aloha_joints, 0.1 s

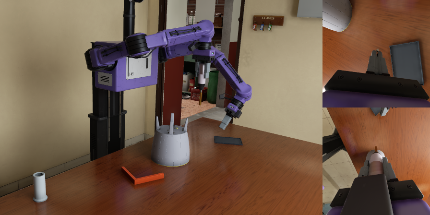R joints 108 8 94 73 61 126 112, 499 36 378, 0 0 -100, 100 2 0, 36. L joints 108 4 0 62 50 -79 11, 562 175 103, -26 -48 -84, -19 88 -44, 2. Torso joints 771. Base. Camera 1288 -1297 619, -59 77 -26, 79 62 4
[1.892, 0.064, 0.009, 1.091, 0.881, -1.382, 0.188, 0.03, 1.878, 0.134, 1.638, 1.276, 1.059, 2.194, 1.953, 0.38, 0.771, 0.000, 0.000, 0.000]

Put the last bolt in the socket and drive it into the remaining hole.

[1.881, 0.094, 0.049, 1.082, 0.956, -1.484, 0.398, 0.06, 1.880, 0.133, 1.639, 1.275, 1.060, 2.197, 1.952, 0.26, 0.772, 0.000, 0.000, 0.000]
